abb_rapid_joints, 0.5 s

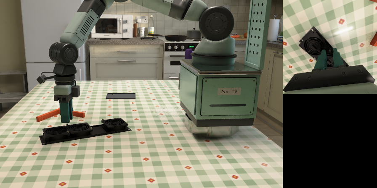R joints 17 64 33 92 -50 40 -130, 523 14 55, 0 0 -100, -16 -99 0, 24. Camera 362 1009 400, -10 -96 -25, -100 10 1
MoveAbsJ [17.4,64.1,33.2,91.9,-50.5,40.1,-129.7], vmax, fine, tool0;
g_MoveTo 24.0;

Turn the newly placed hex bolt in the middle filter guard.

MoveAbsJ [17.0,65.1,32.7,91.4,-50.9,39.5,-129.5], vmax, fine, tool0;
g_MoveTo 12.0;
